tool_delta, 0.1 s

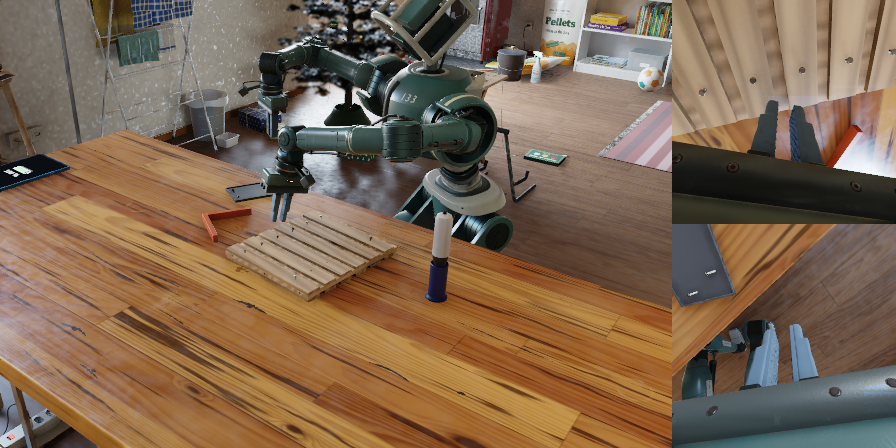R -178 701 1979, 0 100 1, -44 -1 90, 14. L -128 766 1539, -19 98 -4, -89 -19 -42, 14. Base. Camera 1592, 1 45 89, 100 -2 0

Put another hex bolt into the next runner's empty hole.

L447488502500484495500 B500500500
